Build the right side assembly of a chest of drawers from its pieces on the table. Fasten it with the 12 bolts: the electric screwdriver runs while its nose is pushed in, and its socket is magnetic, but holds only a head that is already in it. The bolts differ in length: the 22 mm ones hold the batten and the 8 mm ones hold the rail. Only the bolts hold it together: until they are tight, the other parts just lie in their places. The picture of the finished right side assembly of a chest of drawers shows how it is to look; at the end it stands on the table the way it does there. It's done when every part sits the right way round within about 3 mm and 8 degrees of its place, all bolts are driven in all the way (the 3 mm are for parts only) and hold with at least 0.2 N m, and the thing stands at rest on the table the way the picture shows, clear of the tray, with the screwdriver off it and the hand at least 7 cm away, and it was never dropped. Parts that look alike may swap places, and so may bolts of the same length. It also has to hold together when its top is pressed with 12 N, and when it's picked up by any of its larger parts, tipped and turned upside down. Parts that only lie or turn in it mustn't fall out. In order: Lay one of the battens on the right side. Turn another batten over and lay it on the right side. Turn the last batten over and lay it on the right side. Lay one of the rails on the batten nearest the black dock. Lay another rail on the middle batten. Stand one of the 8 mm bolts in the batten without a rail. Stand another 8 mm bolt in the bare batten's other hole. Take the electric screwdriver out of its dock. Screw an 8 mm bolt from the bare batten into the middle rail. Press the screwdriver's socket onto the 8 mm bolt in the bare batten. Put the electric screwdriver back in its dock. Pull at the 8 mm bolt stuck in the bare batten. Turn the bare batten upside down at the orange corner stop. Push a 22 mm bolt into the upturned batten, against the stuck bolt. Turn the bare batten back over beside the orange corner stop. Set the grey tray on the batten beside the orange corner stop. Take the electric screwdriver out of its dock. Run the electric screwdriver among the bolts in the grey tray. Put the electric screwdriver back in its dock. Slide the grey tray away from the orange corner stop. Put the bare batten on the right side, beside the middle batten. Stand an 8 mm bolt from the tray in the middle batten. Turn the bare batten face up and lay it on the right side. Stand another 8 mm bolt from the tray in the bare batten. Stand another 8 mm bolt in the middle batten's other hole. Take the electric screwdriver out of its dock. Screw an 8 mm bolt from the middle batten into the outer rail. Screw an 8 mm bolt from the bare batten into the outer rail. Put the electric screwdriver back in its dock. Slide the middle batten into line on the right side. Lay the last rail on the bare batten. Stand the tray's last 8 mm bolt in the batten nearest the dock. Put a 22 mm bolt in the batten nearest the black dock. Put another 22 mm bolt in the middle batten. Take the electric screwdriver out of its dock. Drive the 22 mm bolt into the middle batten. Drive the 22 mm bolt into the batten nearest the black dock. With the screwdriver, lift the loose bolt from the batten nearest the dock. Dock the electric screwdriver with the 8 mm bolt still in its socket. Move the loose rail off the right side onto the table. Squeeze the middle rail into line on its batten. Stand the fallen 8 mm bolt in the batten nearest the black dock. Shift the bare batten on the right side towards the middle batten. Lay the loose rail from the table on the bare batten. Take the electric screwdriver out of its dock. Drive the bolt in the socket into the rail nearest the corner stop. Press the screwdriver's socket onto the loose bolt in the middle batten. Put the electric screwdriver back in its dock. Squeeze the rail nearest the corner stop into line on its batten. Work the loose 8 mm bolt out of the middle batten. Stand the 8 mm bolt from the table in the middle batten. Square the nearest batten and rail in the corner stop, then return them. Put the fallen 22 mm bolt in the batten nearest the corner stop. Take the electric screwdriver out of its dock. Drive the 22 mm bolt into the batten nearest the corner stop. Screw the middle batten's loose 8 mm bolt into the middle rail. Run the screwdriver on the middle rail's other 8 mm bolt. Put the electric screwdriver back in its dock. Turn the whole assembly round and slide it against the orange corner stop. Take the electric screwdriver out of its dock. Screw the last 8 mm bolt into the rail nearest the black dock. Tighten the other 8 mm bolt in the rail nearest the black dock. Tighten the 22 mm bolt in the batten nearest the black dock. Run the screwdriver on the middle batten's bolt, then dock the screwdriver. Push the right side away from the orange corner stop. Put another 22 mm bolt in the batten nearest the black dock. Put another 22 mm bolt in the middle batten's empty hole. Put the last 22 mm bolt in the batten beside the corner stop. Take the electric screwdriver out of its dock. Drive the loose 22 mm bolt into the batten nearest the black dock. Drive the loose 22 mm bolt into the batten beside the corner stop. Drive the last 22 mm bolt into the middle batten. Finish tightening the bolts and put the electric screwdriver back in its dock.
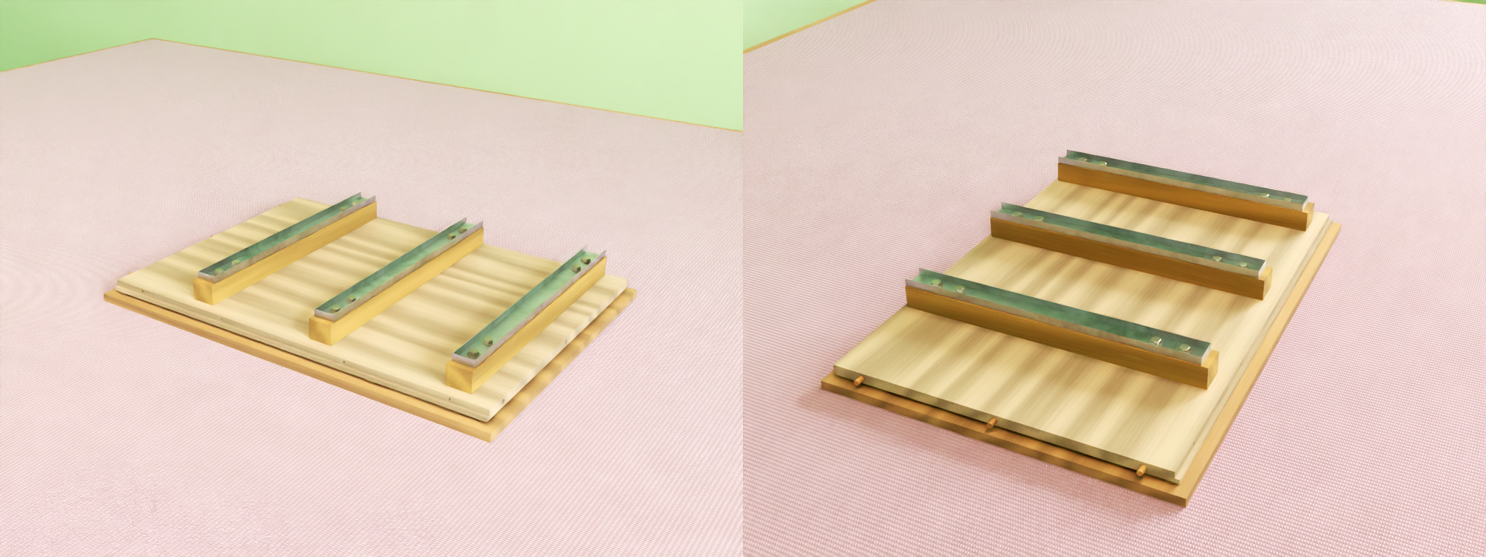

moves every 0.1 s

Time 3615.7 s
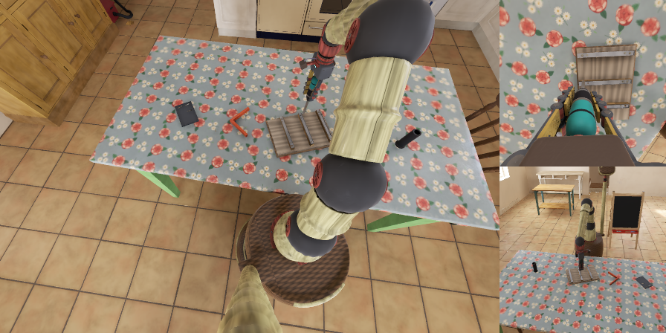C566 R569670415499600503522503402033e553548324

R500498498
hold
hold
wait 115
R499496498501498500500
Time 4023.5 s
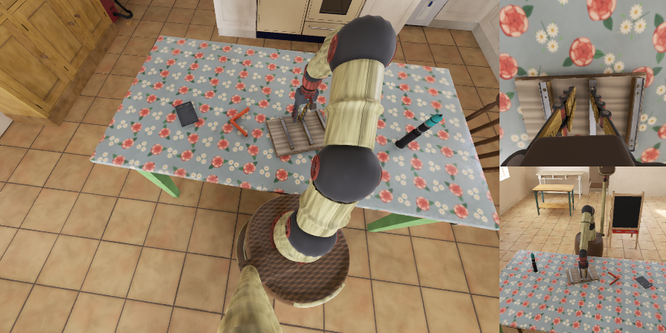C566 R563704411500600501597500523030e552561335

hold
hold
hold
hold
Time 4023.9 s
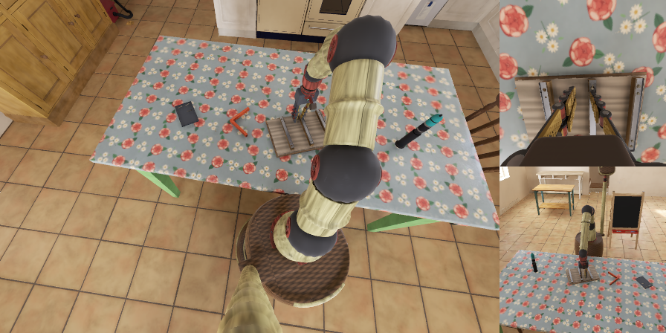C566 R563704411500600501597500523030e552561335

hold
hold
hold
hold
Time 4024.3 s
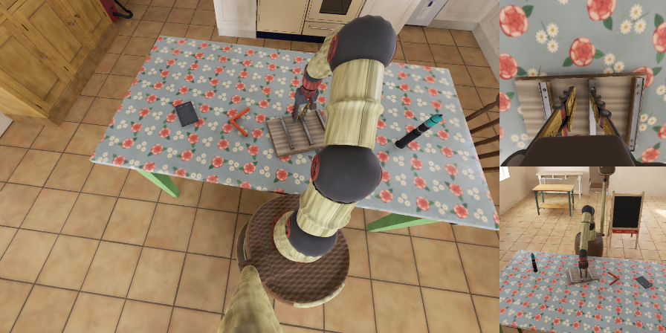C566 R563704411500600501597500523030e552561335

hold
hold
hold
hold
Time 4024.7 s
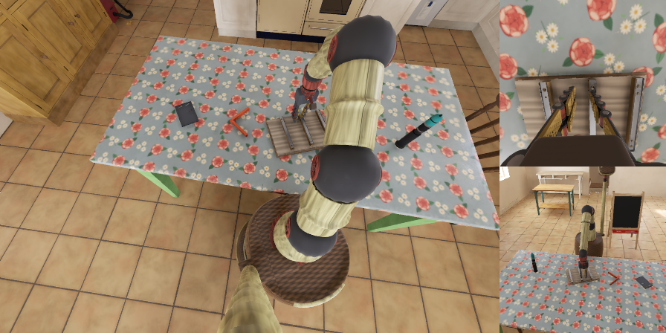C566 R563704411500600501597500523030e552561335

hold
hold
hold
hold
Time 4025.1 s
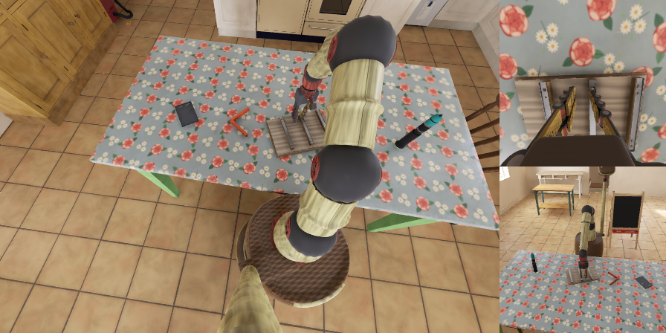C566 R563704411500600501597500523030e552561335

hold
R499499499
R499499500
hold
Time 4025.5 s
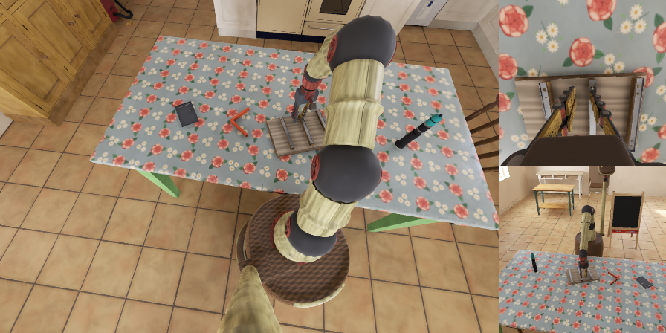C566 R563704411500600501597500523030e552561335

R499499500
R499498500
R499498501
hold
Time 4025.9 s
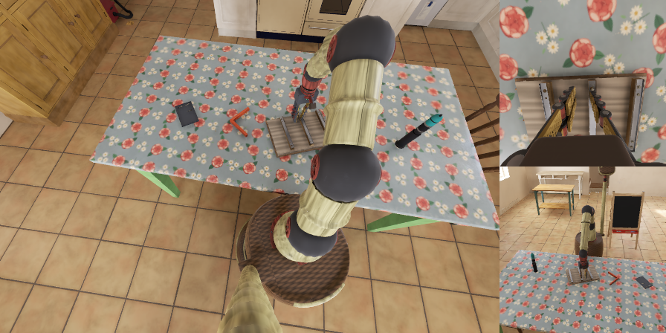C566 R563704411500600501597500523030e552562336

hold
R499498500
R499498501
R500498499
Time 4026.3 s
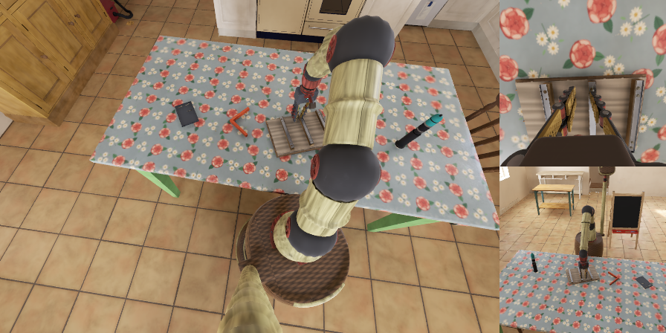C566 R563704412500600501597500523030e552562336

hold
hold
hold
hold
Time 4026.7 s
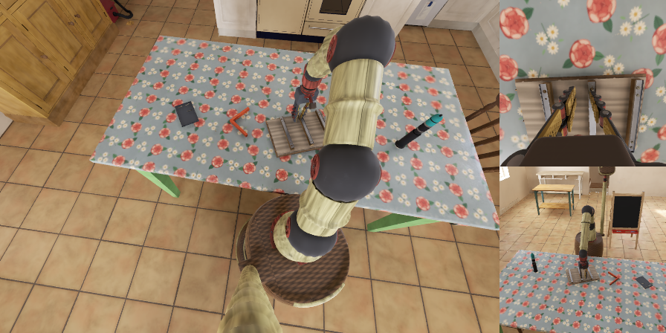C566 R563704412500600501597500523030e552562336

hold
hold
hold
hold
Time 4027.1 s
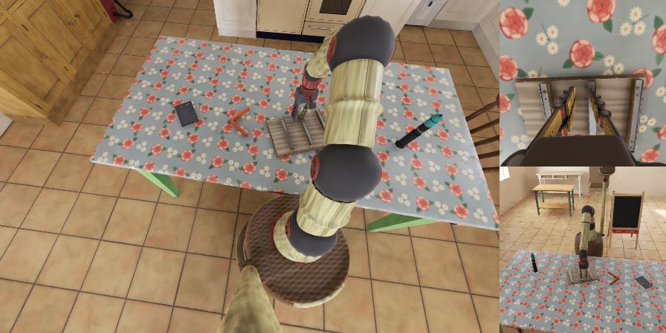C566 R563704412500600501597500523030e552562336

hold
hold
hold
hold
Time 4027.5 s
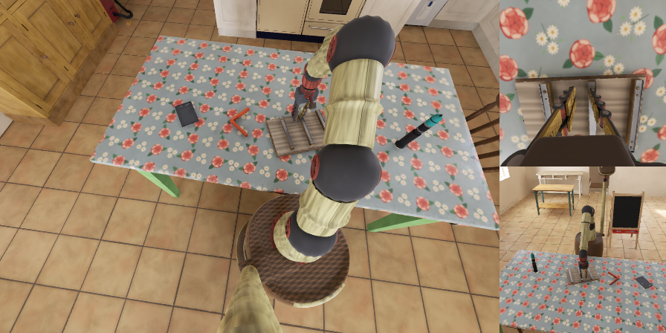C566 R563704412500600501597500523030e552562336

hold
hold
hold
hold
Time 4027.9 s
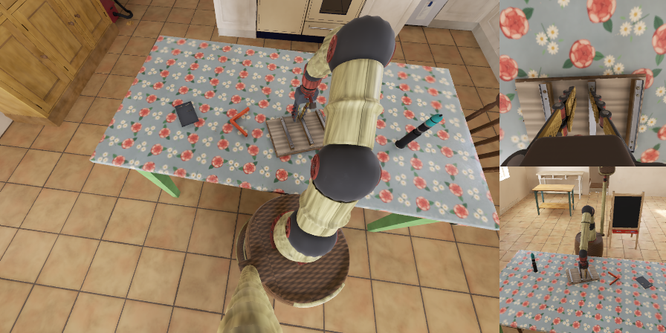C566 R563704412500600501597500523030e552562336

hold
hold
hold
hold
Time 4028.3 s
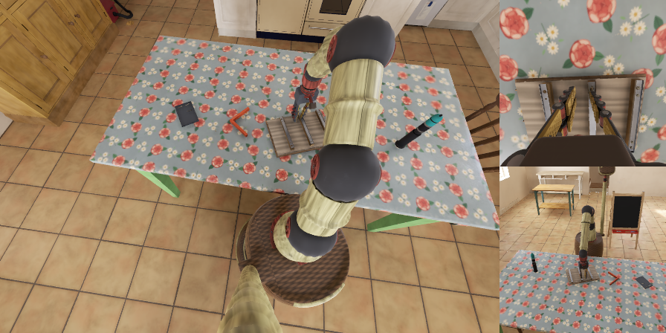C566 R563704412500600501597500523030e552562336

hold
hold
hold
hold
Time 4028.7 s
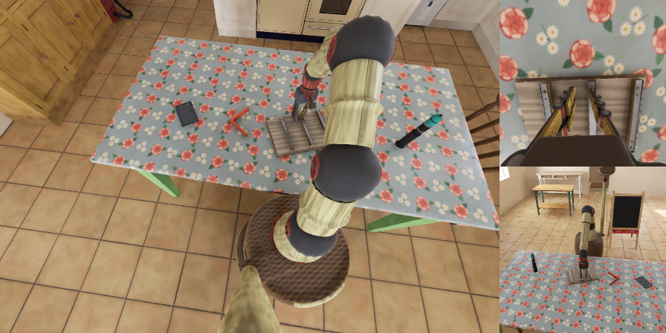C566 R563704412500600501597500523030e552562336

hold
hold
hold
hold
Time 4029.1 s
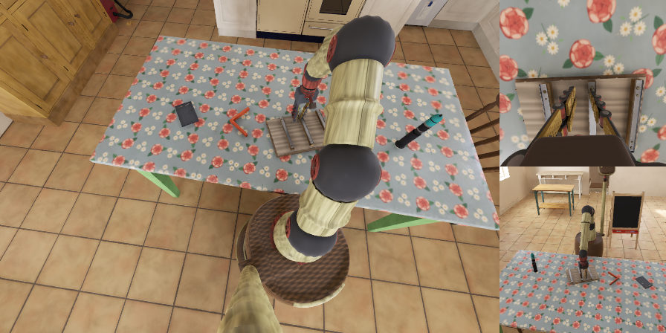C566 R563704412500600501597500523030e552562336

hold
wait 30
R499499499
hold
R499498500
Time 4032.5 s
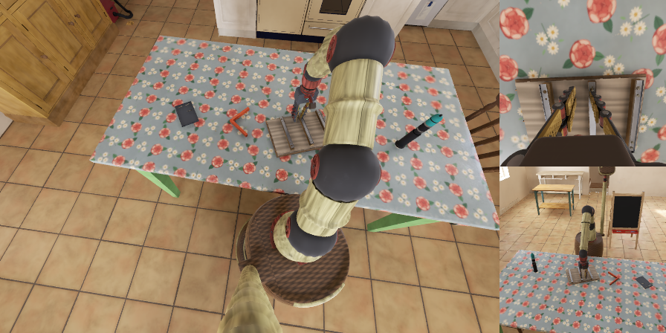C566 R563704412500600501597500523030e552562336

hold
hold
R500498500
hold
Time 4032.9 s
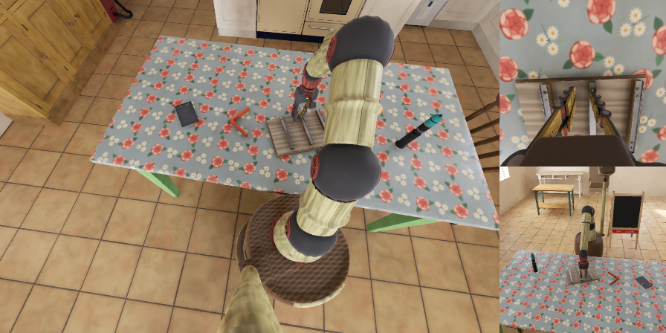C566 R563704412500600501597500523030e552562336

R499498500
hold
hold
R499498500
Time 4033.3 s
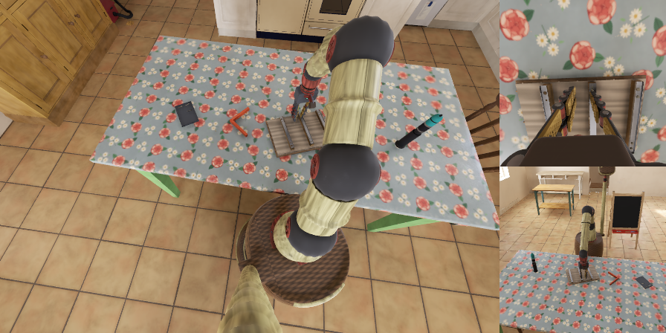C566 R563704412500600501597500523030e552562336

hold
R499498500
hold
R499498500
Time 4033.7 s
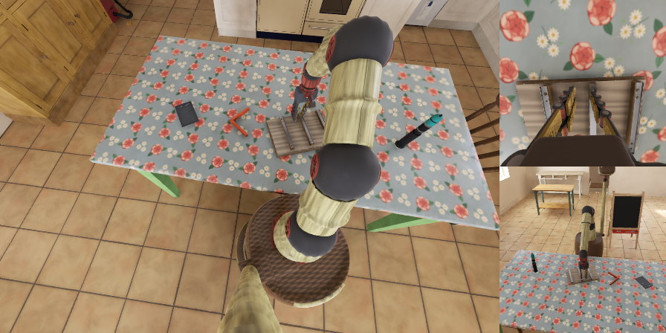C566 R562704413500600501597500523030e552562336

hold
R500498500
R500499500
R499499500
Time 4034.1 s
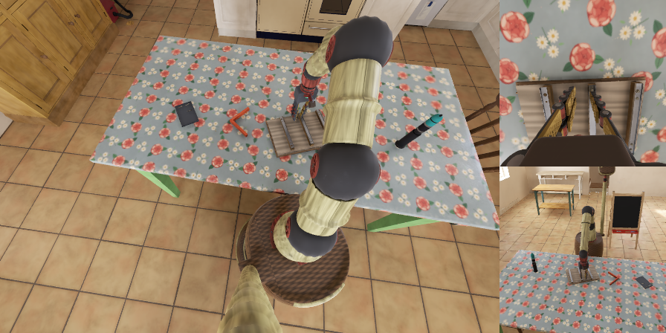C566 R562704414500600501597500523030e552562337

R499499500
hold
R499498500
hold
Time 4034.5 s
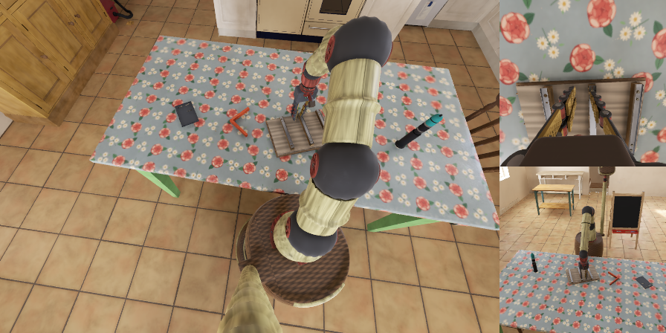C566 R562704414500600501597500523030e552563337

R499499500
R499498500
R499498500
hold
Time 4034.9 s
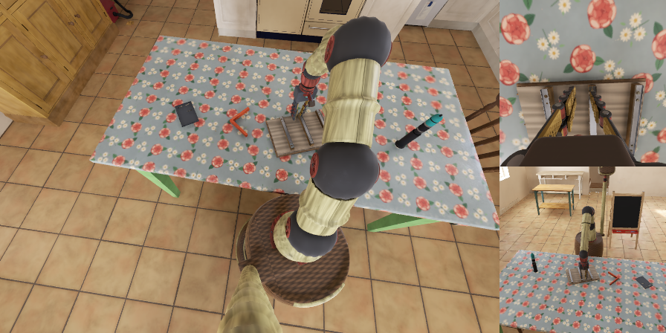C566 R562704414500600501597500523030e552563337

hold
hold
hold
hold
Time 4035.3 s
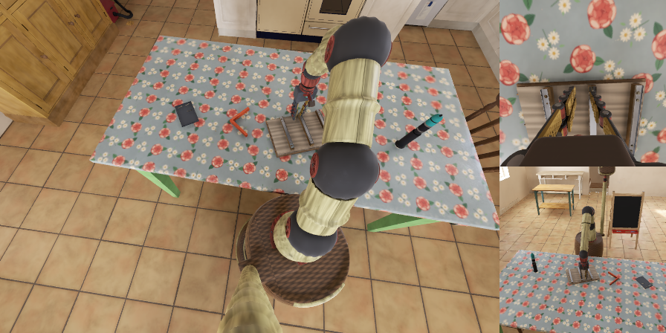C566 R562704414500600501597500523030e552563337

hold
hold
hold
hold
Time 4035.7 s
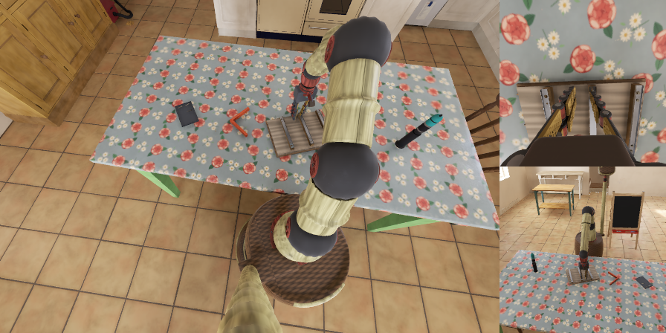C566 R562704414500600501597500523030e552563337

hold
hold
hold
hold
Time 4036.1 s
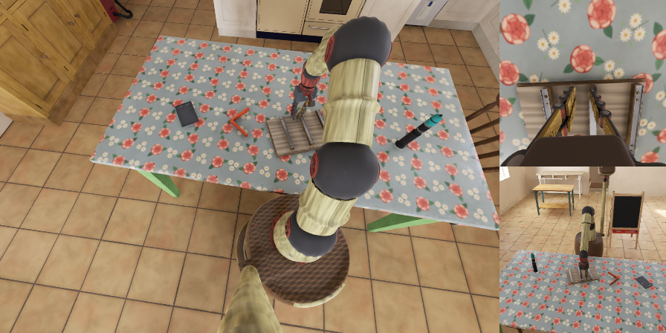C566 R562704414500600501597500523030e552563337

hold
hold
hold
hold
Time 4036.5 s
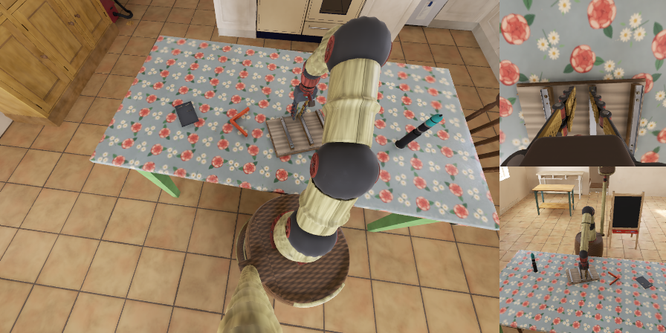C566 R562704414500600501597500523030e552563337

hold
hold
hold
hold
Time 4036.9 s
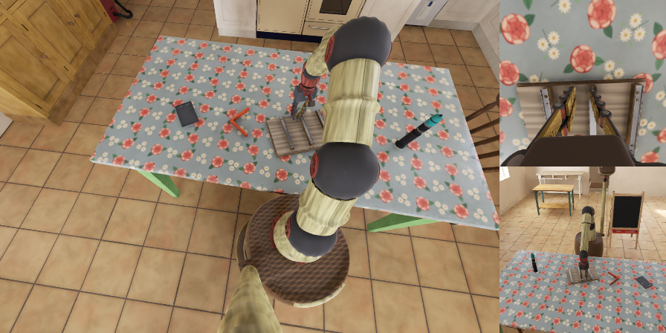C566 R562704414500600501597500523030e552563337

hold
hold
hold
hold
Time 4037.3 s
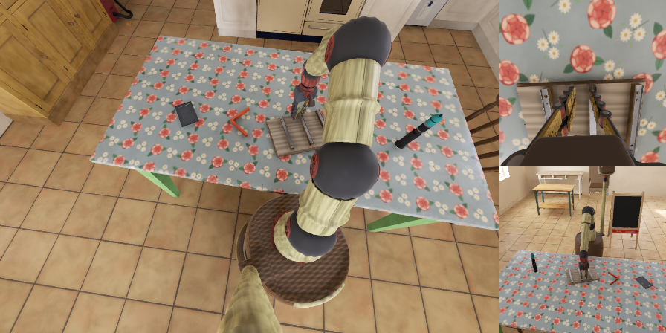C566 R562704414500600501597500523030e552563337

hold
hold
hold
hold
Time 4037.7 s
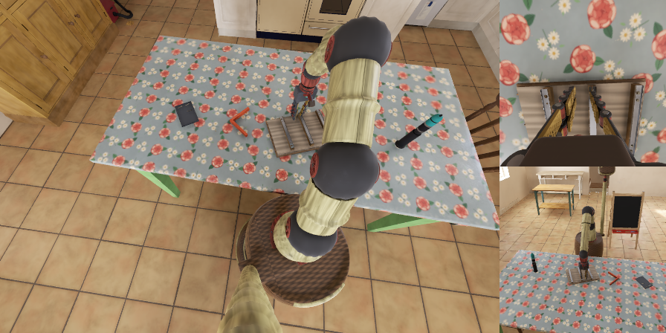C566 R562704414500600501597500523030e552563337

hold
R500498498
R500497497
R500495497
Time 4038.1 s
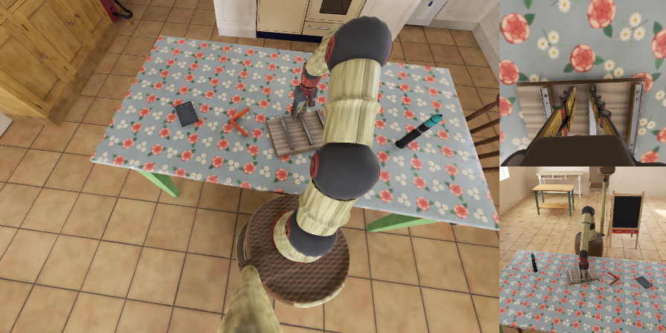C566 R562703414500600501597500523030e552563337

R500494498
R500494498
R501494498
R503494498
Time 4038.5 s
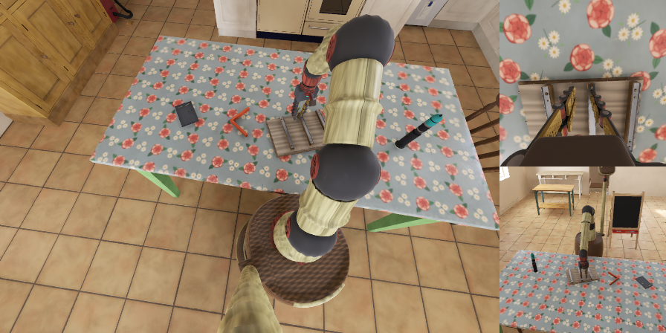C566 R563701414500600501597500523030e552562336

R504495499
R505496499
R506497499
R506498499
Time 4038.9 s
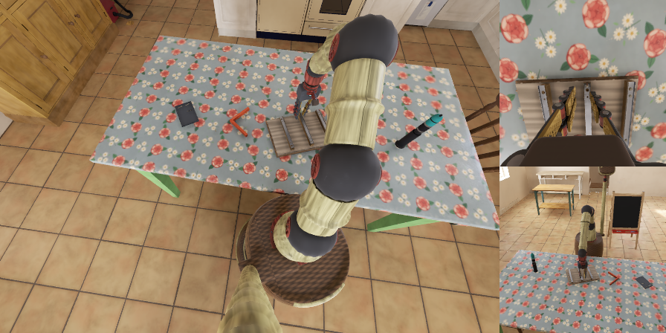C566 R565701414500600501597500523030e553561335

R505499499
R504499499
R503498499
hold
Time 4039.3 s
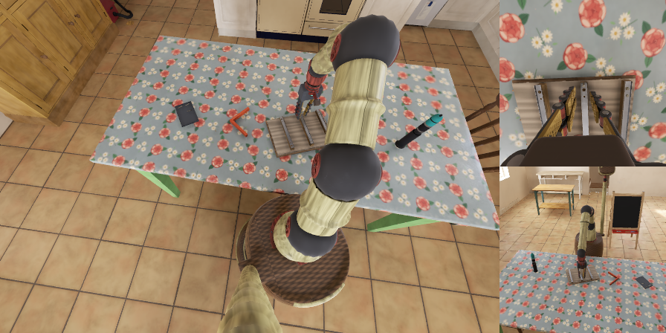C566 R567701414500600501597500523030e554562336

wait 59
R499498498
R498498499
R496499499
R495499499
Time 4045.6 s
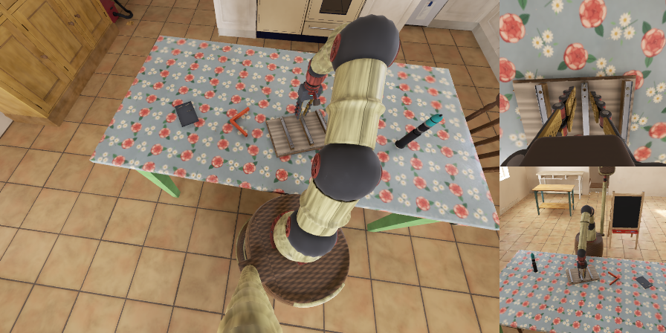C566 R566701414500600501597500523030e553561336

R494499499
R493499499
R493499498
R494500499
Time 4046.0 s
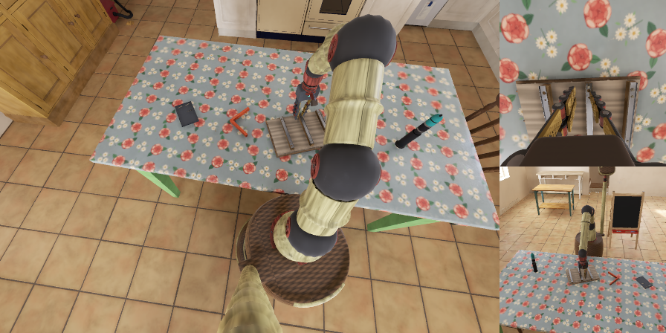C566 R564701414500600501597500523030e552561336

R495500499
R497501499
hold
R499500499
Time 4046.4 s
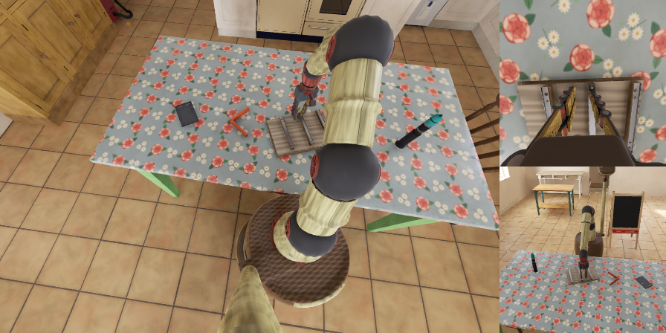C566 R563702414500600501597500523030e552562336

hold
R499500499
hold
hold
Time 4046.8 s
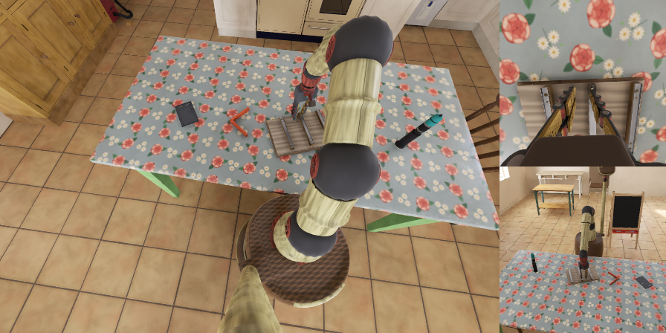C566 R562703414500600501597500523030e552562336

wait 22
R499499498
R499500499
R499500500
R499499502
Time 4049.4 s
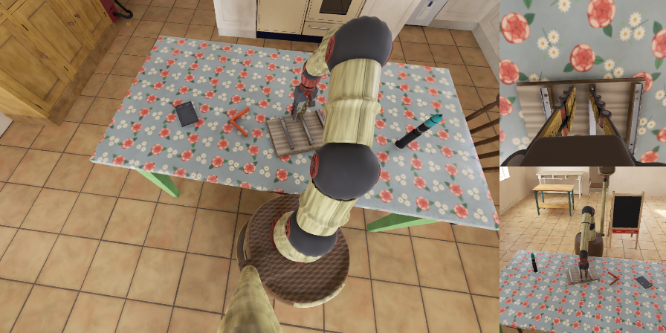C566 R562703414500600501597500523030e552563337

R498498504
R498498507
R498499509
R498498509
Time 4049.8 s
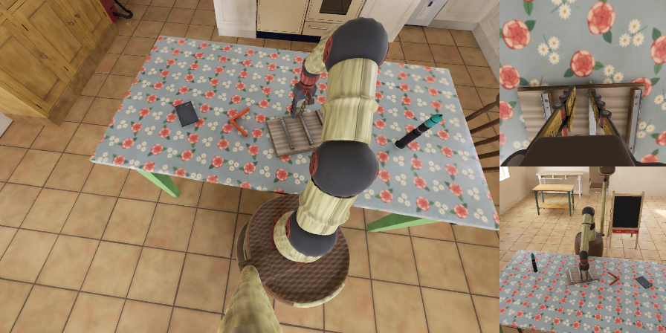C566 R562704418500600501597500523030e551564339

R497496508
R497493507
R498492505
R499492503
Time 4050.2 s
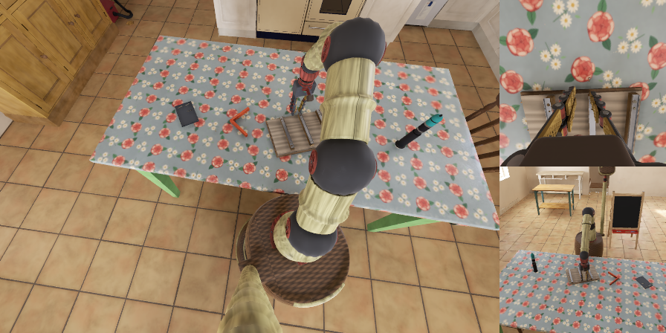C566 R561702421500600501597500523030e551565340

R499494501
hold
hold
hold
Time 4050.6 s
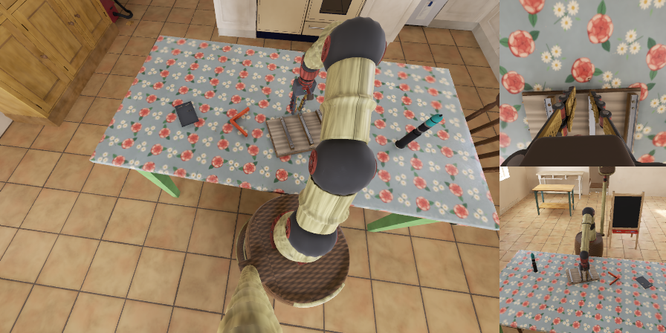C566 R561701421500600501597500523030e551564340

hold
R499498499
R499497502
R499496505
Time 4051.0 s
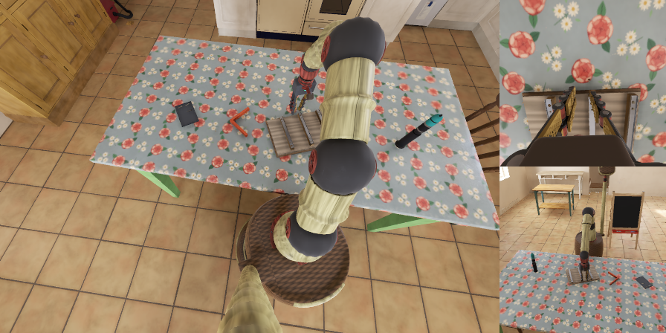C566 R561700422500600501597500523030e551565340

R500494510
R500492514
R500489520
R499486524
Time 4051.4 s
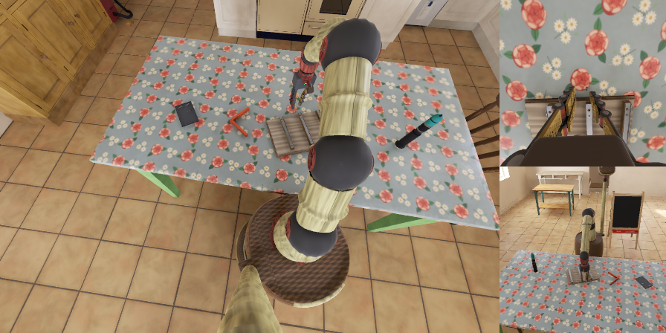C566 R561697429500600501597500523030e551567343

R499486525
R500486524
R500488521
R500489518
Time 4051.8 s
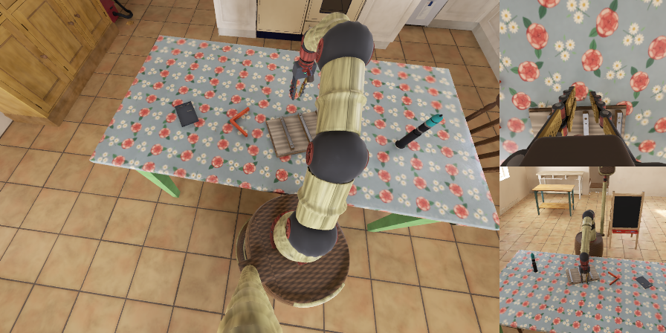C567 R561693438500600501597500523030e551571347

R500492512
R500494507
R499497502
hold
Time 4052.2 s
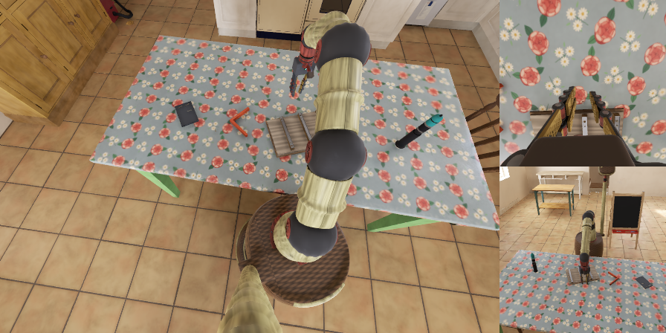C567 R560691442500600501597500523030e551572349

hold
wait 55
R500498498500500500481
R501500496
R501503492
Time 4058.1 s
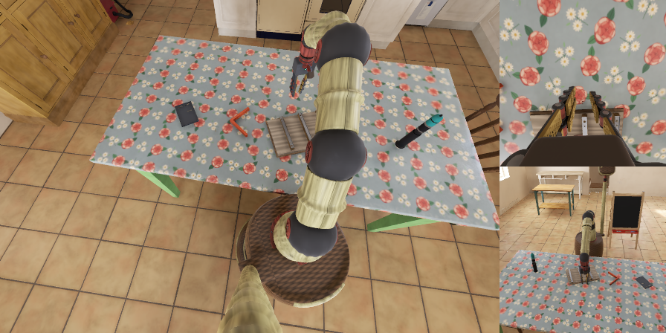C567 R561691442500600501597500523030e551572349

R502508485
R503513479
R504517477
R504518478
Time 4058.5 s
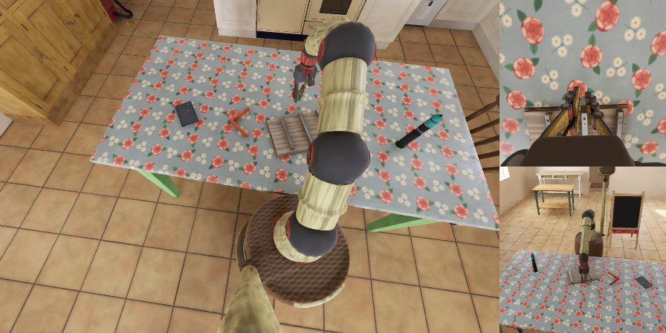C567 R562697435500600501597500523011e552570346

R503517483
R501513490
R500509495
R500506497
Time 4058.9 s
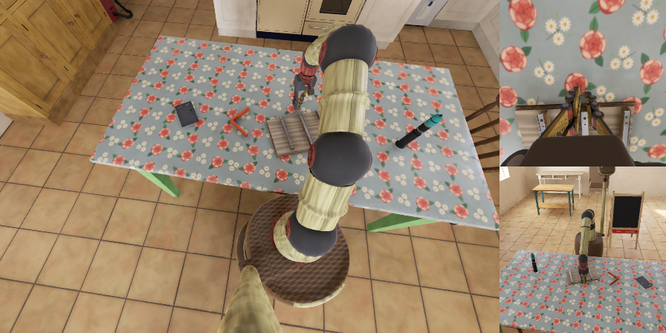C567 R563704430500600501597500523011e552571346

R500502498
R499500498
hold
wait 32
R499499499
